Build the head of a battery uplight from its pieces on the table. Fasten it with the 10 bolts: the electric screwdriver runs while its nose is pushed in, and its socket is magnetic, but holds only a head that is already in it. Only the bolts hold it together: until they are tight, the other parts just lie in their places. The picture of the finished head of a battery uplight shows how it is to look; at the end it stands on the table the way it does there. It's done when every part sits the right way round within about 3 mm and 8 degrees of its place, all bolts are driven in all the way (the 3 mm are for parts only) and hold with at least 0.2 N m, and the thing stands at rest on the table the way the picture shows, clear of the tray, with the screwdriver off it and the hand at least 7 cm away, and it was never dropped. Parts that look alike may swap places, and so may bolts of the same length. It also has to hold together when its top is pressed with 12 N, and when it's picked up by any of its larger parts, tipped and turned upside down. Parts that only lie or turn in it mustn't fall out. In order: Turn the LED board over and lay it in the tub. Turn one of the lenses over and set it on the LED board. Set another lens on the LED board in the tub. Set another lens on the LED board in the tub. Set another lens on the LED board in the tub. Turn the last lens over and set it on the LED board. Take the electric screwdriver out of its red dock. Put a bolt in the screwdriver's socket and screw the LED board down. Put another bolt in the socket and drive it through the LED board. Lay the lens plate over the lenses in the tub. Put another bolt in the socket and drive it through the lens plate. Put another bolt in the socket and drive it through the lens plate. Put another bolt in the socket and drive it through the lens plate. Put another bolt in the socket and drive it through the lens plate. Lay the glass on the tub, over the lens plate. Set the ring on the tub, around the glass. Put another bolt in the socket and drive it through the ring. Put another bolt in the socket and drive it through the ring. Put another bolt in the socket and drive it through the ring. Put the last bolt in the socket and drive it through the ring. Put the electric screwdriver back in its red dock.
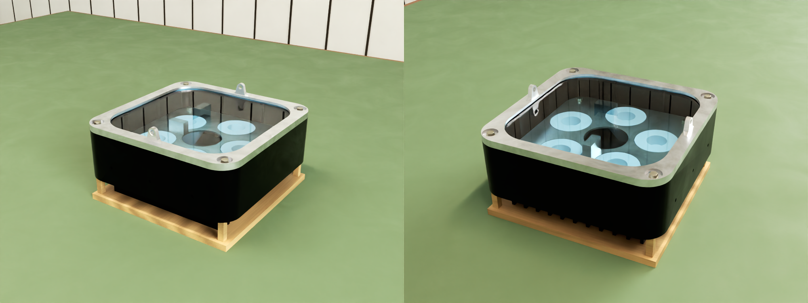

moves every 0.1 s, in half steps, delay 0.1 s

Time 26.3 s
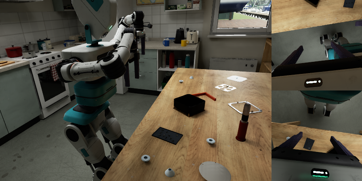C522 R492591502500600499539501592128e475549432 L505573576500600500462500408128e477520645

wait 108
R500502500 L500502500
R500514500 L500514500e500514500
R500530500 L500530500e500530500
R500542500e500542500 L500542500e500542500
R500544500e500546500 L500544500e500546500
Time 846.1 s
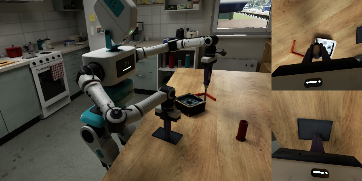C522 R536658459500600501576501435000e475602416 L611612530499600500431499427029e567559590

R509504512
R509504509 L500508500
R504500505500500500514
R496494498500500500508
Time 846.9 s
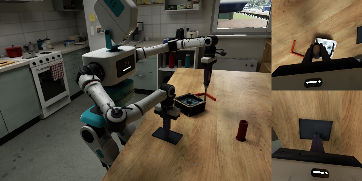C522 R534655458500600500576500435000e474601414 L611613530500600500431500427029e567559590

R487492491 L499506502e499500502
hold
L500506500
hold
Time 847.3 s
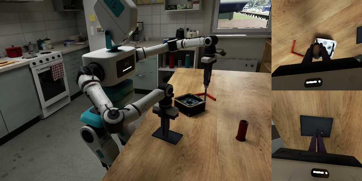C522 R533654457500600501576500435006e472601413 L611612530500600499431499427029e566558590

hold
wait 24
R502502501
R504506502 L500508500
R506514506
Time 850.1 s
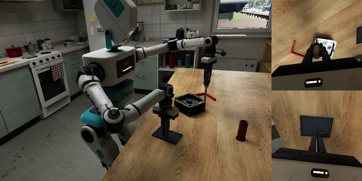C522 R533654457500600500576500435006e473602414 L611613530500600500431499427029e566558590

R507520508501498503500
R507524508 L500510500
R503520506
R504516502 L499510502
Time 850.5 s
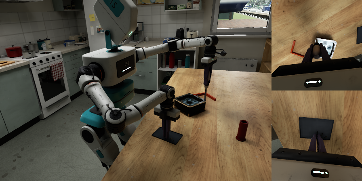C522 R534659458498600501576502435006e474603415 L611613530499600500431499427029e566559590

R503510499
L499510502
R500504500
hold
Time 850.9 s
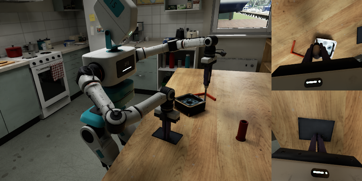C522 R534660458499600501576501435006e474604415 L611613530500600499431499427029e566559591

hold
hold
hold
hold
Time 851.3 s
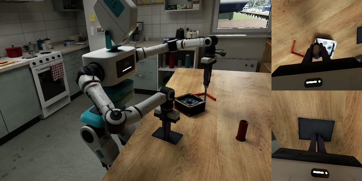C522 R534660458499600501576501435006e474604415 L611613530500600499431499427029e566559591

hold
hold
hold
hold
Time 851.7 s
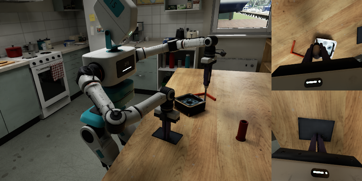C522 R534660458499600501576501435006e474604415 L611613530500600499431499427029e566559591

hold
hold
hold
hold
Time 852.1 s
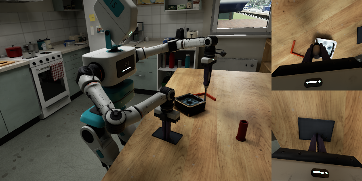C522 R534660458499600501576501435006e474604415 L611613530500600499431499427029e566559591

L499510502
hold
L500510500
hold
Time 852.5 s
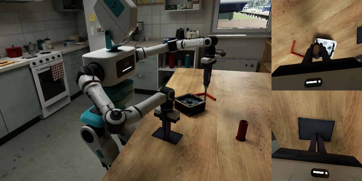C522 R534660458499600501576501435006e474604415 L611613531500600499431499427029e566559591

hold
hold
hold
hold
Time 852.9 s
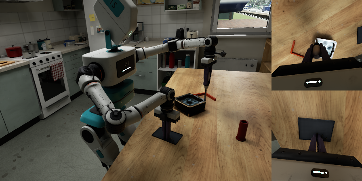C522 R534660458499600501576501435006e474604415 L611613530500600499431499427029e566559591

hold
L502508501
hold
L500510500
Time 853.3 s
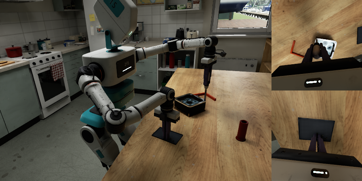C522 R534660458499600501576501435006e474604415 L611614530499600499431499427029e567559590

hold
hold
hold
hold
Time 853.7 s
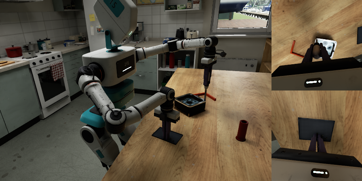C522 R534660458499600501576501435006e474604415 L611614530500600500431499427029e567559590

hold
hold
hold
L499510502
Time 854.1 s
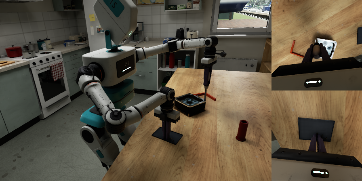C522 R534660458499600501576501435006e474604415 L611614530500600500431499427029e567559590

hold
hold
hold
hold
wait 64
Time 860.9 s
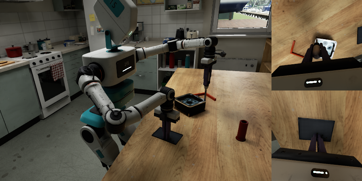C522 R534660458499600501576501435006e474604415 L611614530500600499431499427029e566559591

hold
R500504500500500500494
L502506501
R500500500 L502502501
R500496500 L500498500
R504488502503500499500 L500492500
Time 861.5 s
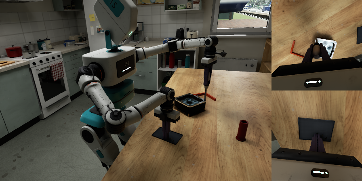C522 R534660458499600501576501435002e474604415 L611613530499600499431499427029e566559590

R509478505506500494500 L498482499
R518474509511500488500 L495468493
R531474519522502480500 L485462478
R544478528531502471500 L473472461
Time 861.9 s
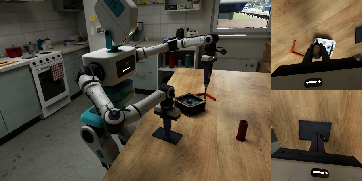C522 R538655461508599510576501435002e471603413 L610608528499600500431499427029e566557588

R555482532540502465500 L464480444
R561484535543502462500 L456486431e499484461
R562482536544502460500 L449492422
R562480536545502458500 L447496417
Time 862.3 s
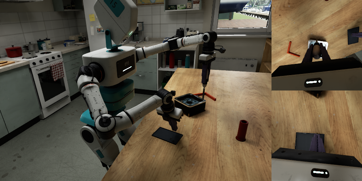C522 R551651468534586539575500434002e461609412 L600605514499600500431500427029e566554579

R560478532545502458500 L444498415
R560476532545504458500 L444494415498500499500
R560476532545504458500 L444490415e485486435
R557476529544502460500 L444488418
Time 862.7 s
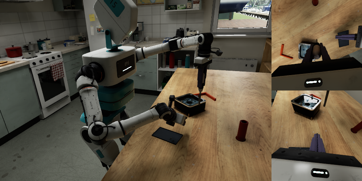C522 R564646475556554563574500433002e453620416 L588604495500600500431499427029e564552565

R548478524540502465500 L450490425
R538482518531502471500 L457492436
R526488514522502480500 L468496451
R516494509513502489500 L480500466
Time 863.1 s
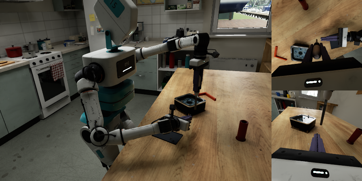C522 R572643479565524572574501433002e453631426 L578603481500600500431500427029e560551552

R507498504 L489502483
L494502494
hold
L500498500
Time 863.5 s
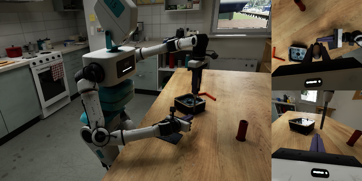C522 R573643479566521572573501432002e454632428 L577603478500600499431499427029e559552551

hold
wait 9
L496504503
L492514507e505500512
L490520510
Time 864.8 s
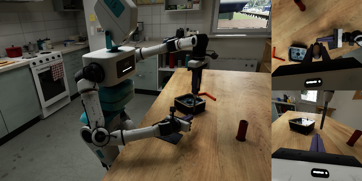C522 R573643479566521572573501432002e454632428 L576604479500600499431499427029e560552552

L489518512
L491516509
R500498500 L496510503
L500506500
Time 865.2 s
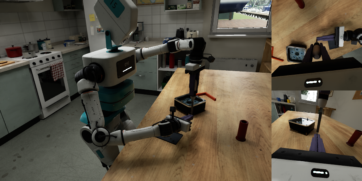C522 R573643479566521572573501432002e454632428 L574608481500600499431499427029e561553555

L501504498
L500504500500522500500
R500496500501500498500 L500504500500556500500
L500504500500576500500
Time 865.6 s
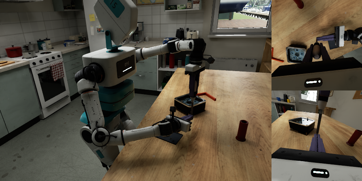C522 R573642479566522572573501432002e454632428 L574609480500600499423499437029e562554555

L500502500500582500500e501502498
R500498500 L500502500500582500500
L500500500500582500500
L500502500500582500500
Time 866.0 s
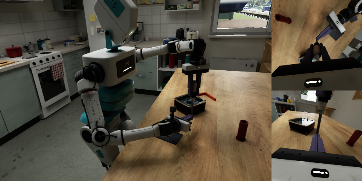C522 R573643479566522572573501432001e453632428 L574609480499600499400499493029e562556554

L500502500500582500500e500502500
L499504502500560500500
L499506502500526500500
R500496500505500496500 L499510502
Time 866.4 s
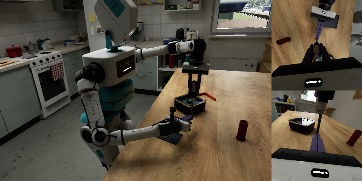C522 R573643479566522572573501432001e453632428 L573609480499600499409499542029e562556554

R502494501509500491500 L500512500
R503494504511500488500 L500512500
R503494504512500486500
R501492503514498487500 L499506502
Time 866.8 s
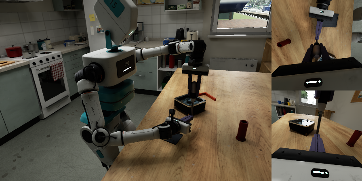C522 R574643480567514573573500432001e453635433 L574611480499600499410499543029e562557554

R502492501513500489500 L500502500
R502494501509500491500 L500500500
hold
hold
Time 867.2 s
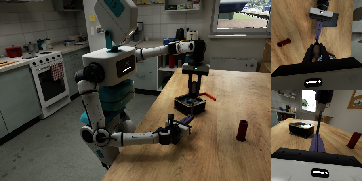C522 R574643480568504574574500432001e453638437 L574610480499600499410500543029e562556554

hold
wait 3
R500498500501500498515
R500498500501500498511
hold
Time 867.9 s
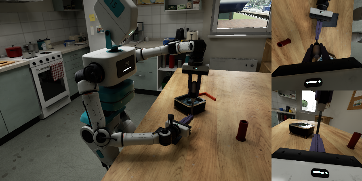C522 R574643480567504574574500432001e453638437 L574610480499600499410500543029e562556554

hold
hold
hold
hold
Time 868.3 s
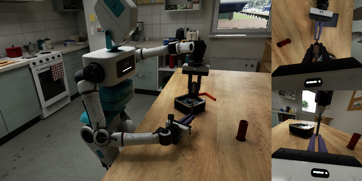C522 R574642480567503574574500433012e453638437 L574611480499600499410499543029e562557554

L500494500
L500492500
L498488499
L500484500
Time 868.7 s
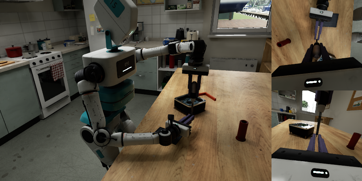C522 R574643480567503574574500433012e453638437 L574610480499600500410499543029e562556554

L501476498
L501470498
L498470499
L498474499
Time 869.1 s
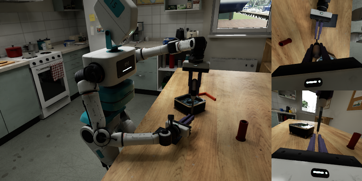C522 R574643480567503574574500432012e453638437 L574605480499600500410499543029e561554553

L500480500
L500486500
L499490502
hold
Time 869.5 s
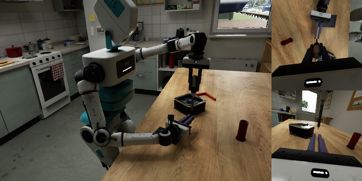C522 R574643480567503574574500432012e453638437 L574601480499600500410499543029e560552552

L502498501
hold
hold
hold
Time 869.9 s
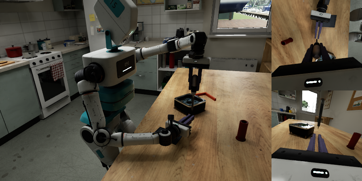C522 R574643480567503574574500432012e453638437 L574601480499600500410499543029e560552553

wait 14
R498500499499500502503 L498498504501498498500
R495502497494500506500 L496500516501492498500
R490504493489500512500 L494500533500482500500
R480508487482500520500 L493500555499470502500e518496560
